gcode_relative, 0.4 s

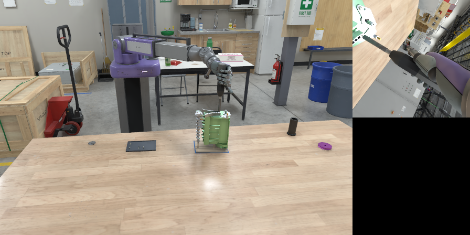R 843 441 342, 83 -46 -30, 45 89 -10, 0, tips 65 96 79, 21 44 89, 5 35 82, -11 32 77, -28 41 73. Base. Camera 1833 150 659, -90 9 -42, 11 99 -1

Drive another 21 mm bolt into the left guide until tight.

G91 G1 X-0.6 Y-0.1 Z-2.4 A0.0 B-0.2 C0.0 S0.0
